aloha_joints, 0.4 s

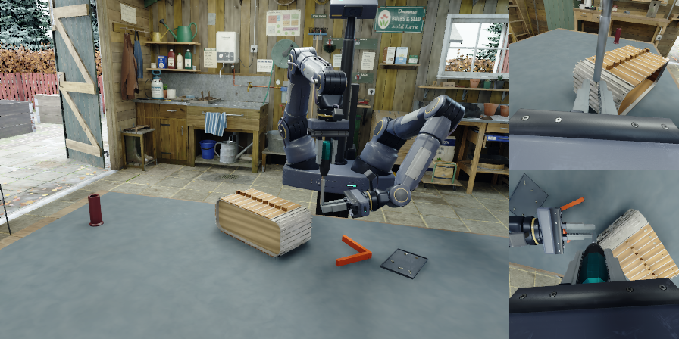R joints -33 45 -19 65 -6 77 -1, 552 -52 307, 2 1 -100, 36 -93 0, 31. L joints 10 64 11 91 80 49 26, 551 -40 155, 23 -96 -19, -97 -23 0, 12. Torso joints 532. Base. Camera 1608 -47 567, -94 -20 -28, -21 98 3
[0.179, 1.110, 0.197, 1.591, 1.394, 0.860, 0.452, 0.11, -0.581, 0.778, -0.326, 1.135, -0.105, 1.351, -0.013, 0.28, 0.532, 0.000, 0.000, 0.000]

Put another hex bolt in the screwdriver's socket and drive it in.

[0.190, 1.105, 0.193, 1.599, 1.387, 0.868, 0.449, 0.09, -0.581, 0.778, -0.326, 1.131, -0.105, 1.353, -0.014, 0.00, 0.532, 0.000, 0.000, 0.000]
